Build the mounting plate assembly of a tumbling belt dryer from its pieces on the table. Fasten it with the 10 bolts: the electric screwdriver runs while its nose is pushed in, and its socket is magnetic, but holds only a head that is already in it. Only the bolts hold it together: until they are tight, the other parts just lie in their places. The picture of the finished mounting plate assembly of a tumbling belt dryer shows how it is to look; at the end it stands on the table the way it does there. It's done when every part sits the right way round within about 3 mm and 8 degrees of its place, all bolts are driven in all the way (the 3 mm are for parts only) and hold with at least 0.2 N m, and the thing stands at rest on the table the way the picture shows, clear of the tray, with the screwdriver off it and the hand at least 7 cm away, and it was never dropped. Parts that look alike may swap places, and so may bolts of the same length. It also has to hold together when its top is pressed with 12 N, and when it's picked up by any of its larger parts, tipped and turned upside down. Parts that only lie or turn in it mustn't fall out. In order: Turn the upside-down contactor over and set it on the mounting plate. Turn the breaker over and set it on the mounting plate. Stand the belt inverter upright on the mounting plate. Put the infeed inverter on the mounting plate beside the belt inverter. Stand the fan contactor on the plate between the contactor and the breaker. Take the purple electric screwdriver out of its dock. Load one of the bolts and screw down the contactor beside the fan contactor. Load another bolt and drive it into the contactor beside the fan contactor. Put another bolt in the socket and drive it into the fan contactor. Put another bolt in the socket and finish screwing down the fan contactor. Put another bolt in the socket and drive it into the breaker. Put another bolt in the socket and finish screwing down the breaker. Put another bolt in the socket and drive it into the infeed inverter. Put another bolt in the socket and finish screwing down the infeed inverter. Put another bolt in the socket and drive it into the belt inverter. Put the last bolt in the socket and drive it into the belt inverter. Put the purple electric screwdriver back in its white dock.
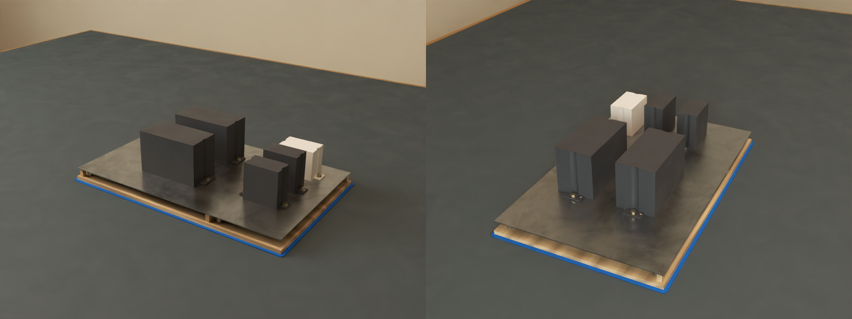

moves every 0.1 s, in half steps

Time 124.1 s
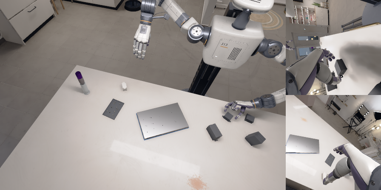C556 R507652431500600500472500404096t515488623i521606624m504606625r487607622l472604602e532624532 L660745379449571451569500427066t515494625i523412626m506413626r490459566l479460559e771680410

L500526500
L502520500
L502512500
hold
hold
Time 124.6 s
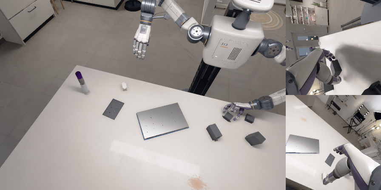C556 R507652431500600500472500404096t515488623i521606624m504606625r487607622l472604602e532624532 L660749380449571451569500427066t515494625i523412626m506413626r490459566l479460559e770682410

L500500500t500496500i500504500m500505500
Lt500488500i500511500m500512500
Li500511500m500512500
Lt500489500i500512500m500512500
Lt500490500i500512500m500511500
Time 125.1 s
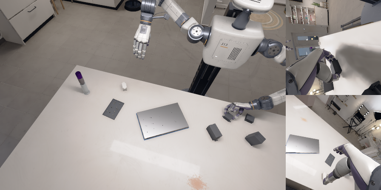C556 R507652431500600500472500404096t515488623i521606624m504606625r487607622l472604602e532624532 L660749380449571451569500427042t515483625i523425626m506425626r490459566l479460559e770682410

Lt501498500i500501500m500502499
Lt502486497i500504498m500505497r500500498l500500498
Lt502474493i499509497m500510495r500500497
Lt502472492i499512497m500513495r500500497l501500497
Lt502472492i498515497m499517495r500500497
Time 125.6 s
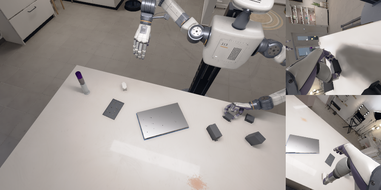C556 R507652431500600500472500404096t515488623i521606624m504606625r487607622l472604602e532624532 L660749379449571451569500427039t515480624i524426625m507425625r490460563l479460557e770682410

Li499516497r500500497l501499498
Lr500500497l500500498
Li499514497r500500497l500500498
Ll500500498
Lr500499497l500499498
Ll500499498
Ll500499498
Lr500499499
Ll500499499
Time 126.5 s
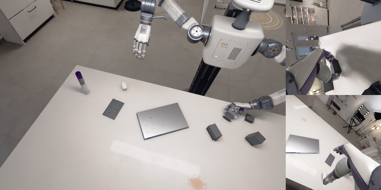C556 R507652431500600500472500404096t515488623i521606624m504606625r487607622l472604602e532624532 L660749380449571451569500427039t515480624i523427625m506426625r490458556l478458551e770682410

Lr499499499
Lr499499499
hold
Lt501473493
hold
Lm500516495
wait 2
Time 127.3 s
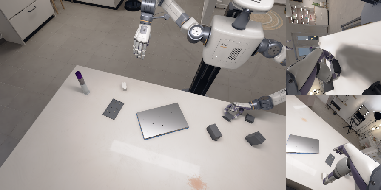C556 R507652431500600500472500404096t515488623i521606624m504606625r487607622l472604602e532624532 L660749380449571451569500427039t515480624i523427625m507426626r490457556l478458551e770682410

hold
hold
L500498500
L500492500
L498482498502498500500
L496470494508496498500
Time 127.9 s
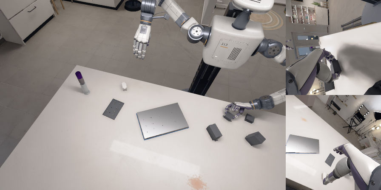C556 R507652431500600500472500404096t515488623i521606624m504606625r487607622l472604602e532624532 L660747379449571452569501428039t514480624i524427625m507426626r490457556l478458551e770682410

L490462486514492496500e496486482
L484458474524486494500t503472492
L478458462534482492500
L475464452544476491500
L471468446548474491500
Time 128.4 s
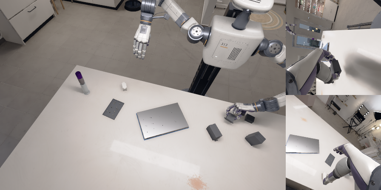C556 R507652431500600500472500404096t515488623i521606624m504606625r487607622l472604602e532624531 L655738371461586467580514441039t514480624i524427625m507426626r490457556l478458551e767682403

L469472444550472489500
L469472442550472489500
L471472444550472489500
L471470444550472489500m499517494
L471472444550470489500
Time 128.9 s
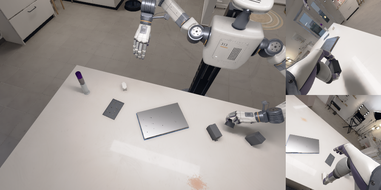C556 R507652431500600500472500404096t515488623i521606624m504606625r487607622l472604602e532624531 L648731358474597501593525472038t515480624i524427625m507426626r490457556l478458551e754687390

L471476442550470489500
L471478444550472489500
L471476442550472489500e441494453
L471476442550472489500
L473476444548472489500
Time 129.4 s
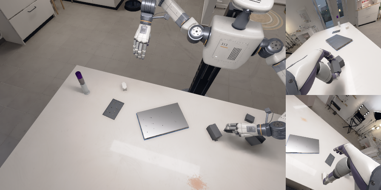C556 R507652431500600500472500404096t515488623i521606624m504606625r487607622l472604602e532624531 L641725345480590538598519506038t515480624i524427625m507426626r490457556l478458551e739687378

L473478446548472489500
L475480448546474489500
L479482454542478491500
L484486462534480492500t504473492
L488490474524486494500
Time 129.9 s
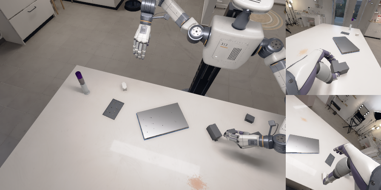C556 R507652431500600500472500404096t515488623i521606624m504606625r487607622l472604602e532624531 L635720335476573564595504531038t515480624i524427625m507426625r490457556l478458551e725686371

L494494484514492496500
L496496494
Lt502473493
hold
hold
hold
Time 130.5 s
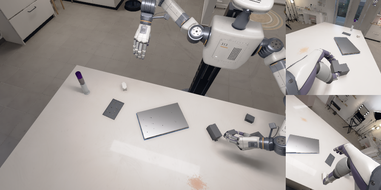C556 R507652431500600500472500404096t515488623i521606624m504606625r487607622l472604602e532624531 L634719334476571566594502533038t516480624i524427625m507426625r490457556l478458551e722685370

hold
B500498500
B500492500
B500483500
B500474500
B500466500
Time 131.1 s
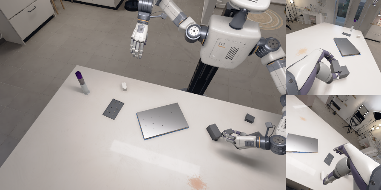C556 R502652432500600500472500404096t515488623i521606624m504606625r487607622l472604602e526624533 L629719335476571566594502533038t516480624i524427625m507426625r490457556l478458551e716685371

B500459500
B500452500
B500446500
L498498500 B500440499
B500437499
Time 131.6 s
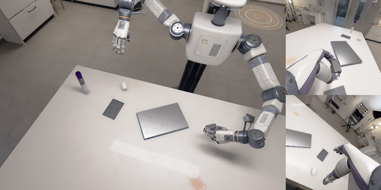C556 R475652440500600500472500404096t515488623i521606624m504606625r487607622l472604602e500624541 L602719343476571566594502533038t516480624i524427625m507426625r490457556l478458551e690685379

B500434500
B500431500
Lt501472492 B500429500
B500429500
B500430500
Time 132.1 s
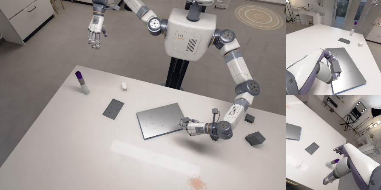C556 R439652451500600500472500404096t515488623i521606624m504606625r487607622l472604602e464624552 L566719354476571566595502533038t514480624i524427625m507426625r490457556l478458551e654685390

B500432499
Lt503473492 B500436499
B500439500
B500444500
B500449500
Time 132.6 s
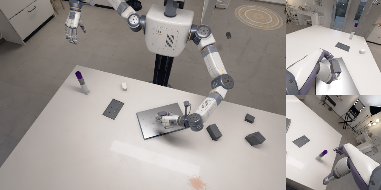C556 R406652461501600500471500404096t515488623i521606624m504606625r487607622l472604602e431624562 L533719364476571566595502532038t514480624i523428625m507426625r490457556l478458551e621685399

Lt503473493 B500457500
B500464500
B500471500
B500480500
B500488500
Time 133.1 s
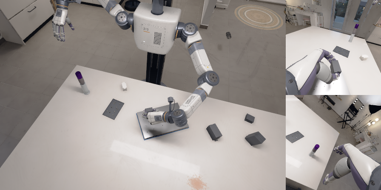C556 R388653467501600500471500404096t515488623i521606624m504606625r487607622l472604602e414624567 L515719369476571566595501532038t514480624i523428625m507426625r490457556l478458551e603685405

hold
hold
hold
Lt504472492
hold
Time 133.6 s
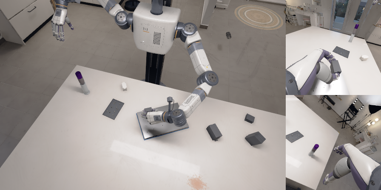C556 R388652467500600500471500404096t515488623i521606624m504606625r487607622l472604602e413624567 L515719369476571566595502532038t515480624i523428625m507426625r490457556l478458551e603685405

hold
hold
hold
Lt503473493
L500500500
hold
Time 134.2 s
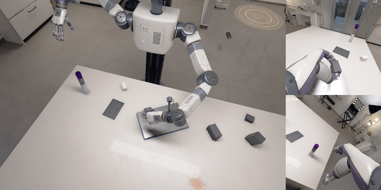C556 R387652467500600500471500404096t515488623i521606624m504606625r487607622l472604602e413624567 L514719369476571566595502532038t516480624i523428625m507427625r490457556l478458551e602685405

hold
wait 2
L500508500
L500520502
L500538502t502472492
L500550502
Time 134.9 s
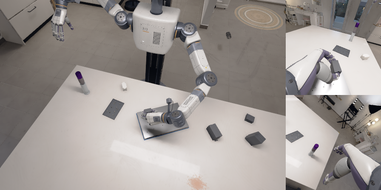C556 R387652467500600500471500404096t515488623i521606624m504606625r487607622l472604602e413624567 L514724369476571566595502532038t516480624i523428625m507427625r490457556l478458551e602687405

L500556502
L500552502t502473493
L500544500
L502538500
L500528500
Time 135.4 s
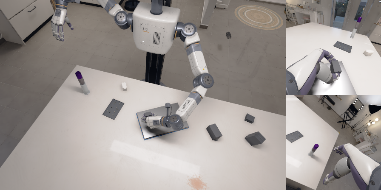C556 R387652467500600500471500404096t515488623i521606624m504606625r487607622l472604602e413624567 L515736370476571566595502532038t515480624i523428625m507427625r490457556l478458551e599692407

L500520500
hold
hold
hold
hold
hold
L500500500
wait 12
Li500512497
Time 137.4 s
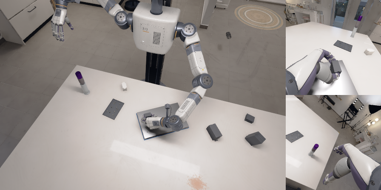C556 R387652467500600500471500404096t515488623i521606624m504606625r487607622l472604602e413624567 L515738370476571566595502532038t515480624i524428625m507427625r490457556l478458551e598694407

hold
hold
hold
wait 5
Lm498517494
hold
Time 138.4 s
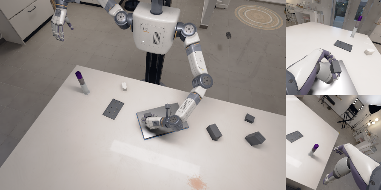C556 R387652467500600500471500404096t515488623i521606624m504606625r487607622l472604602e413624567 L515738370476571566595502532038t515481624i525428625m506427625r490457556l478458551e598694407

hold
L500500500502498500500m500516494
L502504498504498502500
L502508498506496502500
L502510498
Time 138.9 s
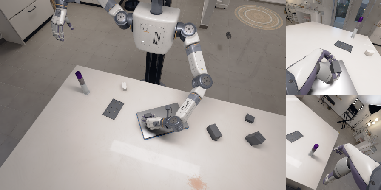C556 R387652467500600500471500404096t515488623i521606624m504606625r487607622l472604602e413624567 L515739369474569568594502534038t515481624i525428625m507427625r490457556l478458551e598694408

L502510498504498500500
L502508500
L500508500
L498506500
L500506500
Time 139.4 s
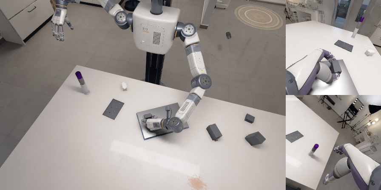C556 R387652467500600500471500404096t515488623i521606624m504606625r487607622l472604602e413624567 L515740369474568569594501535038t516481624i525428625m507427625r490457556l478458551e597695408

hold
Li498512498
hold
hold
hold
Li499512497
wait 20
Lt501481496i499508498m499511497
L500504500t500496500i500502500m500503500
Lt500502500i500499500m500499500
Lt500503500i500497500m500497500
Lt500506500i500493500m500494500r500500501l500500501
Lt499511500i500488500m500488500r500500503l501502503
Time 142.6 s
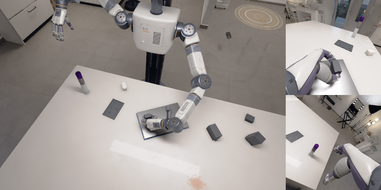C556 R387652467500600500471500404096t515488623i521606624m504606625r487607622l472604602e413624567 L515741369474568569594501535046t516485624i524424625m507423626r490457556l478458551e597695408

Lt499508500i500491500m500492500r500501503l501503504
Lt499503500r500502506l500501504
Li499499500m499500500l500501502
Lt500499500r500500504l500500502
Lr500500502
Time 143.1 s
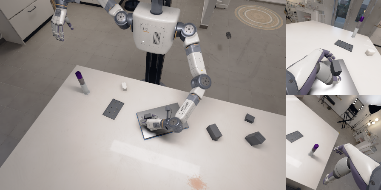C556 R387652467500600500471500404096t515488623i521606624m504606625r487607622l472604602e413624567 L515741369474568569594501535062t515492624i524415625m506415626r490459564l478461556e597695408

Lr500500502l500500503
L500498500r500500502l500500502
L500492500r500500502
L500482500l501500501e510486496
L500468502
L498458504500498498500
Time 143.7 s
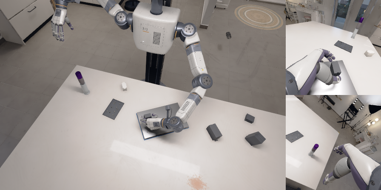C556 R387652467500600500471500404096t515488623i521606624m504606625r487607622l472604602e413624567 L515738369474568569594501535061t515491624i523415625m506415626r490459566l479461559e599693407

L496452510498494496500
L490456520498490490500t500504500i500497500m500496500
L484468536496482482500
L473482552494476474500i500497500
L467494568494468470500
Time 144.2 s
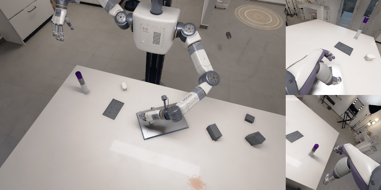C556 R387652467501600500471500404096t515488623i521606624m504606625r487607622l472604602e413624567 L511729376475573563588491546068t515495624i523412625m506412626r490459566l479461559e608687408

L461500576492464466500
L463504580492462466500
L461506582492462468500e492454482
L463510580492460474500
L461510580492456484500
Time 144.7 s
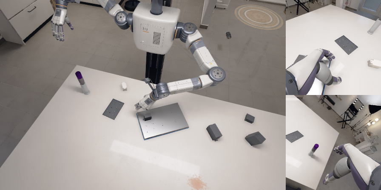C556 R387652467500600500471500404096t515488623i521606624m504606625r487607622l472604602e413624567 L502730395478584550564474572069t515495624i523411625m506411626r490459566l479461559e610677405

L463510580492454498500
L463510580490452508500
L463510580488452516500
L461510582488452522500
L463510580488452524500
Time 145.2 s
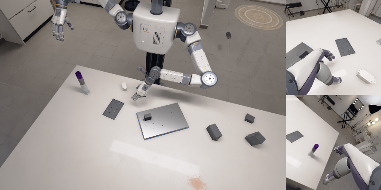C556 R387652467500600500471500404096t515488623i521606624m504606625r487607622l472604602e413624567 L492733415455585528530485594069t515495624i523411625m506411626r490459566l479461559e603690407

L465510580486452524500
L463512582486452524500e409604545
L461514580488452522500
L463518574490456520500
L469524562490464516500
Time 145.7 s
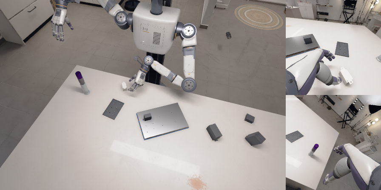C556 R387652467500600500471500404096t515488623i521606624m504606625r487607622l472604602e413624567 L482735434434575497492497600069t515495624i523411625m506411626r490459566l479461559e581715419

L477530546492474512500e449560563
L486532526494484508500e479548558
L494528514498492504500e499534544
L498520504
Le506508512
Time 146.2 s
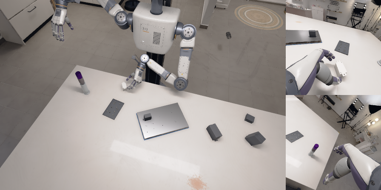C556 R387652467500600500471500404096t515488623i521606624m504606625r487607622l472604602e413624567 L479741440430570484478500598069t515495624i523411625m506411626r490459566l479461559e576726431

hold
hold
hold
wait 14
L498502500
L496506500
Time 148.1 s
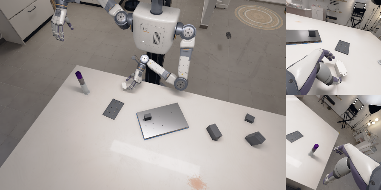C556 R387652467500600500471500404096t515488623i521606624m504606625r487607622l472604602e413624567 L478742440430570485478500598069t515495624i523411625m506411626r490459566l479461559e576726432

L490510500
L484516500500498498500
L480522498
L478524496
L478522496
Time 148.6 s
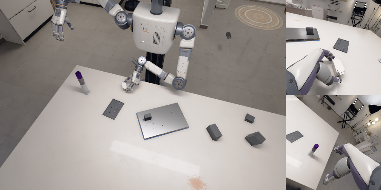C556 R387652467500600500471500404096t515488623i521606624m504606625r487607622l472604602e413624567 L474747439431571484478500597069t515495624i523411625m506411626r490459566l479461559e573727434

L484516496
L490510498
L494504498
hold
L500500500
Lt500492500i500507500m500507500
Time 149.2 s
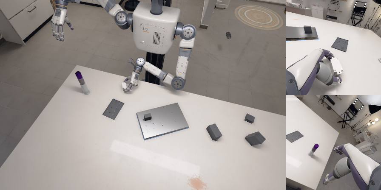C556 R387652467500600500471500404096t515488623i521606624m504606625r487607622l472604602e413624567 L472749439431571484478500597069t515495624i523411625m506411626r490459566l479461559e572728435

Lt500487500i500512500m500512500
Lt500488500i500512500m500512500
Lt500489500i500512500m500513500
Lt500498500i500501500m500504500
Lt501490498i500503499m500504498r500500498l500500499
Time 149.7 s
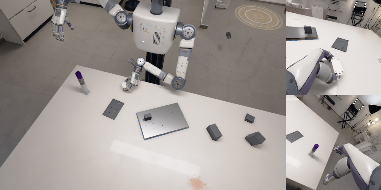C556 R387652467500600500471500404096t515488623i521606624m504606625r487607622l472604602e413624567 L472749439431571484478500597045t515485625i524424626m506425626r490459566l479461559e572728435

Lt501478495i499507498m500508496r500500497l500500497
Lt502472493i499512498m500512496
Li499512498m500513496r500500497l501500497
Lt502473493i499515498m499516496r500500497
Ll501499498
Li499514498r500500497l500500498
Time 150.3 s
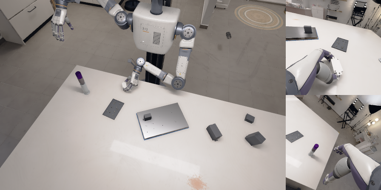C556 R387652467500600500471500404096t515488623i521606624m504606625r487607622l472604602e413624567 L472749439431571484478500597041t515482624i523426625m506425625r490460561l479460555e572728435

Lt502472493l500500498
Lr500499497l500500498
Lr500499497l500499498
hold
Lr500499498l500499499
Ll500499499
Lr500499499
Lm500514496r500499499
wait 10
L500500500
L500494500e498494492
